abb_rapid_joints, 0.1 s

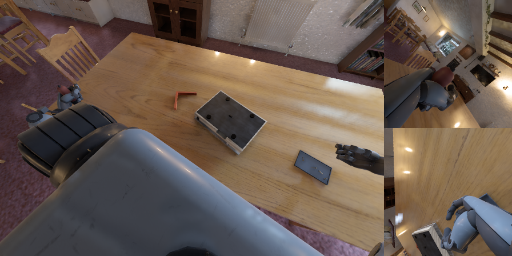R joints 29 40 7 57 88 -95 68, 601 -354 142, 0 100 0, 34 0 -94, 8, tips 17 29 107, 25 63 109, 6 44 75, -13 40 66. L joints -13 10 91 93 94 -62 12, 179 733 182, 99 -11 -4, -11 -99 -2, 0, tips 38 -57 105, 24 -36 71, 6 -35 71, -12 -31 66. Torso joints 675. Base. Head 35 62. Camera 103 38 650, 38 27 -89, 57 -82 0
T_ROB_R: MoveAbsJ [28.7,40.1,6.8,56.6,88.2,-94.7,67.7], vmax, fine, tool0;
T_ROB_R: g_MoveTo 7.7;
T_ROB_R: Set_thumb [17.1,29.1,107.5];
T_ROB_R: Set_index [25.4,62.9,109.2];
T_ROB_R: Set_middle [5.6,43.7,74.8];
T_ROB_R: Set_ring [-13.1,40.5,66.2];
T_ROB_L: MoveAbsJ [-12.7,9.6,90.9,92.8,94.3,-62.3,12.5], vmax, fine, tool0;
T_ROB_L: g_MoveTo 0.0;
T_ROB_L: Set_thumb [37.6,-56.5,105.5];
T_ROB_L: Set_index [23.9,-35.6,70.7];
T_ROB_L: Set_middle [5.6,-35.3,70.8];
T_ROB_L: Set_ring [-12.3,-31.3,65.9];
Set_torso [674.8];
Set_base [0.0,0.0,0.0];
Set_head [35.0,62.2];

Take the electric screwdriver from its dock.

T_ROB_R: MoveAbsJ [28.6,40.1,6.8,56.7,88.3,-94.7,67.7], vmax, fine, tool0;
T_ROB_R: g_MoveTo 5.8;
T_ROB_R: Set_thumb [17.6,30.1,107.5];
T_ROB_R: Set_index [24.7,60.8,109.1];
T_ROB_R: Set_middle [5.6,43.7,74.2];
T_ROB_R: Set_ring [-13.2,40.5,66.3];
T_ROB_L: MoveAbsJ [-14.2,9.7,90.2,97.7,91.9,-61.4,17.7], vmax, fine, tool0;
T_ROB_L: Set_thumb [37.1,-60.3,104.0];
T_ROB_L: Set_index [25.0,-46.0,57.3];
T_ROB_L: Set_middle [5.6,-42.3,55.8];
T_ROB_L: Set_ring [-13.4,-40.1,51.2];
Set_head [34.9,62.2];
